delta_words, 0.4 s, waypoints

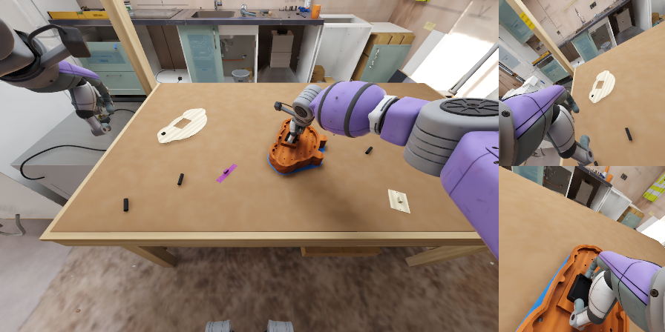R 166 447 520, -12 99 -8, 39 12 91, 27, tips 17 18 107, 16 77 107, 6 44 64, -10 42 57. L -290 214 299, 0 100 0, 35 0 -94, 30, tips 16 -15 107, 16 -78 108, 6 -44 74, -10 -40 66. Base. Head 0 50. Camera 1247, 0 76 64, 100 0 0

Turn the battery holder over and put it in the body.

R left 1 down 2 tipnear 1 tipright 2 close 15t499504498i501496499m500500500r500499501 L away 1 close 1t500500500i500500500m500500500r500500500 B500500500
